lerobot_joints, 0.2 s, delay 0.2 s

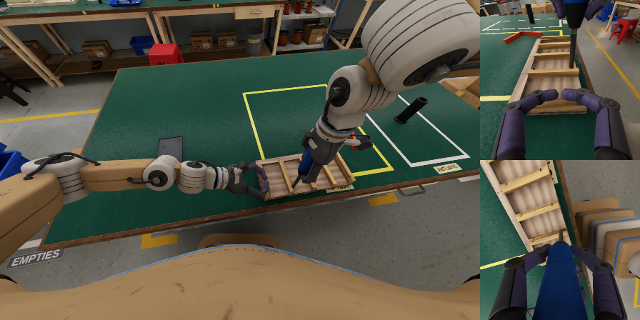R joints 111 25 -93 126 -84 16 21, 309 -173 142, 0 0 -100, -98 17 0, 24, tips 0 -20 146, 0 21 146. L joints 55 26 -92 109 -12 -16 145, 321 -89 51, 16 -89 -42, -98 -18 0, 4, tips 0 10 130, 0 -10 131. Torso joints 421. Base. Head 0 57. Camera 98 0 517, 54 0 -84, 0 -100 0
{"right_j1.pos": 110.9, "right_j2.pos": 24.7, "right_j3.pos": -93.1, "right_j4.pos": 125.7, "right_j5.pos": -83.9, "right_j6.pos": 15.6, "right_j7.pos": 21.4, "right_grip.pos": 19, "right_thumb_x.pos": 0.0, "right_thumb_y.pos": -19.7, "right_thumb_z.pos": 146.0, "right_index_x.pos": 0.0, "right_index_y.pos": 21.2, "right_index_z.pos": 146.5, "left_j1.pos": 55.4, "left_j2.pos": 26.0, "left_j3.pos": -92.3, "left_j4.pos": 108.8, "left_j5.pos": -11.9, "left_j6.pos": -15.7, "left_j7.pos": 145.2, "left_grip.pos": 3, "left_thumb_x.pos": 0.0, "left_thumb_y.pos": 10.4, "left_thumb_z.pos": 130.2, "left_index_x.pos": 0.0, "left_index_y.pos": -10.0, "left_index_z.pos": 130.7, "t1.pos": 421.4, "forward.pos": 0.0, "left.pos": 0.0, "turn_left.pos": 0.0, "pan.pos": 0.0, "tilt.pos": 57.1}

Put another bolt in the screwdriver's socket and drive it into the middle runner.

{"right_j1.pos": 111.6, "right_j2.pos": 37.8, "right_j3.pos": -96.8, "right_j4.pos": 128.2, "right_j5.pos": -75.3, "right_j6.pos": 15.3, "right_j7.pos": 12.6, "right_grip.pos": 7, "right_thumb_x.pos": 0.0, "right_thumb_y.pos": 6.4, "right_thumb_z.pos": 133.9, "right_index_x.pos": 0.0, "right_index_y.pos": -18.7, "right_index_z.pos": 122.6, "left_j1.pos": 58.7, "left_j2.pos": 29.5, "left_j3.pos": -91.3, "left_j4.pos": 111.7, "left_j5.pos": -15.5, "left_j6.pos": -14.7, "left_j7.pos": 148.6, "left_grip.pos": 3, "left_thumb_x.pos": 0.0, "left_thumb_y.pos": 10.1, "left_thumb_z.pos": 129.4, "left_index_x.pos": 0.0, "left_index_y.pos": -9.4, "left_index_z.pos": 130.0, "t1.pos": 420.0, "forward.pos": 0.0, "left.pos": 0.0, "turn_left.pos": 0.0, "pan.pos": 0.0, "tilt.pos": 57.1}
